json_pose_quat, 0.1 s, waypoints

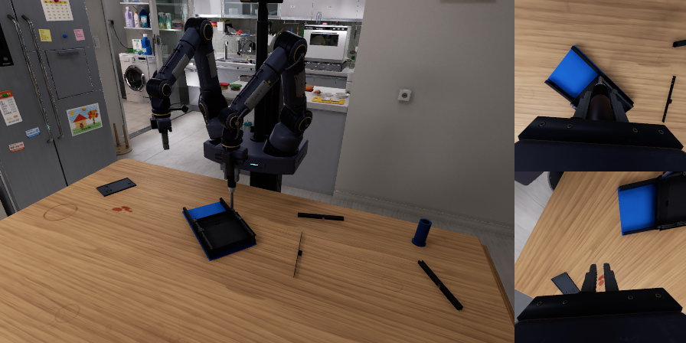R 400 -234 259, 0 0 -100, 71 71 0, 13. L 415 63 191, -1 0 -100, 1 100 0, 32. Base. Camera 1301 503 723, -83 -32 -46, -37 93 3
{"right": {"position": [0.400, -0.234, 0.259], "rotation": [0.000, 0.383, 0.924, 0.001], "gripper": 0.013}, "left": {"position": [0.415, 0.063, 0.191], "rotation": [0.003, -0.005, -1.000, 0.002], "gripper": 0.032}, "base": [0.000, 0.000, 0.000]}

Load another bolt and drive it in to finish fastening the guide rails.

{"right": {"position": [0.400, -0.233, 0.260], "rotation": [-0.002, 0.386, 0.922, 0.002]}, "left": {"position": [0.415, 0.064, 0.188], "rotation": [0.002, -0.003, -1.000, 0.003], "gripper": 0.000}, "base": [0.001, -0.001, 0.000]}
